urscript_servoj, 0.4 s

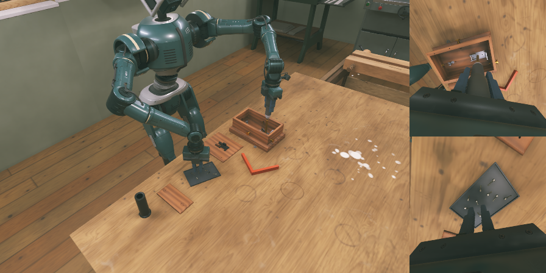R joints 85 42 -122 92 -96 55 -75, 457 -240 39, 0 0 -100, 79 61 0, 15. L joints 97 30 -109 79 -81 76 -72, 539 168 198, 0 0 -100, 87 -49 0, 35. Torso joints 435. Base. Camera 1064 -765 905, -55 53 -65, 72 70 -5
servoj([1.4873, 0.7321, -2.1230, 1.6025, -1.6694, 0.9643, -1.3100]) # right
rq_move(220) # right
servoj([1.6887, 0.5259, -1.9032, 1.3859, -1.4147, 1.3273, -1.2562]) # left
rq_move(173) # left
set_torso([0.435])
set_base([0.000, 0.000, 0.0000])

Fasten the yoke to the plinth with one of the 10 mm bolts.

servoj([1.4860, 0.7296, -2.1223, 1.5978, -1.6666, 0.9649, -1.3130]) # right
servoj([1.6630, 0.5171, -1.9100, 1.3705, -1.4272, 1.3073, -1.2603]) # left
rq_move(254) # left
